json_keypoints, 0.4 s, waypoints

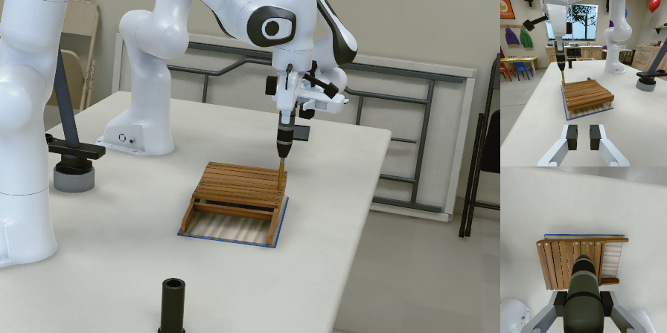R 519 6 261, 0 0 -100, 11 -99 0, 37. L 488 343 194, -20 -98 -7, -98 20 0, 14. Camera 830 -1692 751, -21 92 -34, 97 25 8
{"right": {"points": [519.1, 5.3, 380.5, 516.2, 33.8, 260.6, 522.7, -22.4, 260.4]}, "left": {"points": [512.2, 460.0, 202.0, 471.3, 346.2, 193.9, 504.3, 339.4, 193.8]}}

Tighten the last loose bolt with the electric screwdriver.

{"right": {"points": [518.0, 6.1, 378.6, 518.5, 16.4, 258.6, 520.7, -4.7, 258.7]}, "left": {"points": [511.8, 459.7, 202.5, 471.0, 346.0, 193.8, 503.9, 339.1, 193.8]}}
